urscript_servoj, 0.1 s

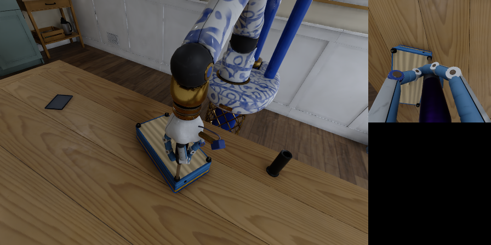R joints -5 40 -6 86 8 53 39, 593 19 191, 3 3 -100, 74 -67 0, 23, tips 0 -17 145, 11 -14 137, 1 23 141. Torso joints 562. Base. Camera 854 129 577, -67 -30 -68, -48 87 9
servoj([-0.0957, 0.6931, -0.1118, 1.4980, 0.1315, 0.9286, 0.6722])
rq_move(214)
set_thumb([0.000, -0.017, 0.145])
set_index([0.011, -0.014, 0.137])
set_middle([0.001, 0.023, 0.141])
set_torso([0.562])
set_base([0.000, 0.000, 0.0000])

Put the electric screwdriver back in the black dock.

servoj([-0.1030, 0.6966, -0.1197, 1.4934, 0.1202, 0.9377, 0.6803])
rq_move(241)
set_thumb([0.000, 0.003, 0.134])
set_index([-0.008, -0.005, 0.131])
set_middle([0.011, -0.007, 0.128])
